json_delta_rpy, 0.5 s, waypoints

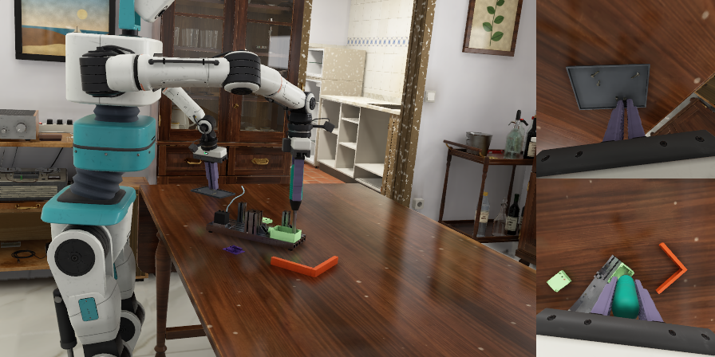R 540 -19 919, 2 0 -100, 0 -100 0, 37. L 303 627 778, 14 22 -96, -84 54 0, 8. Base. Camera 320 -1539 1292, 9 97 -21, 99 -8 7

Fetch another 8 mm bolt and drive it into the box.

{"right": {"position": {"x": -1.7, "y": 1.0, "z": -3.6}, "rotation": {"roll": 0.2, "pitch": 0.5, "yaw": 0.1}, "grip": 0.00}, "left": {"position": {"x": -1.2, "y": -0.1, "z": -1.9}, "rotation": {"roll": -0.4, "pitch": 0.3, "yaw": 0.0}, "grip": 0.05}, "base": {"forward": -0.1, "left": 0.1, "turn_left": 0.0}}
